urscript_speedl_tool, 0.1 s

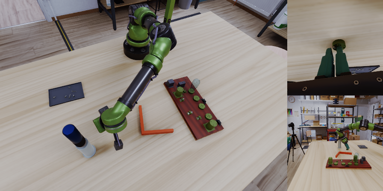R -116 559 255, -29 87 40, -81 0 -59, 10. Camera 588, 6 83 56, 100 -7 0

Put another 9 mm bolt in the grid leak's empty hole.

speedl(in_tool([0.000, 0.000, 0.000, 0.00, 0.00, 0.00]), a=5)
rq_move(239)
